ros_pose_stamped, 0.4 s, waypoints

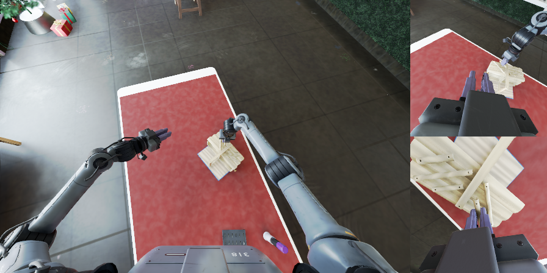R 526 -135 182, 0 -1 -100, 7 100 -1, 11. L 480 189 422, 60 -60 -53, -71 -71 0, 17. Base. Head 0 69. Camera 216 0 1048, 36 0 -93, 0 -100 0
right_pose: {position: {x: 0.5259, y: -0.1355, z: 0.1823}, orientation: {x: -0.034, y: -0.999, z: 0.003, w: 0.001}}
right_gripper: {position: 0.0106}
left_pose: {position: {x: 0.4804, y: 0.1893, z: 0.4218}, orientation: {x: 0.809, y: -0.334, z: 0.447, w: 0.187}}
left_gripper: {position: 0.0171}
base: {forward: 0.0000, left: 0.0000, turn_left: 0.000}
head: {pan: -0.001, tilt: 1.200}

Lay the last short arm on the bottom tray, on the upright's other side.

right_pose: {position: {x: 0.5261, y: -0.1359, z: 0.1777}, orientation: {x: -0.036, y: -0.999, z: 0.002, w: -0.001}}
right_gripper: {position: 0.0076}
left_pose: {position: {x: 0.4807, y: 0.1894, z: 0.4219}, orientation: {x: 0.808, y: -0.334, z: 0.447, w: 0.187}}
base: {forward: -0.0001, left: 0.0000, turn_left: 0.000}
head: {pan: 0.001, tilt: 1.199}
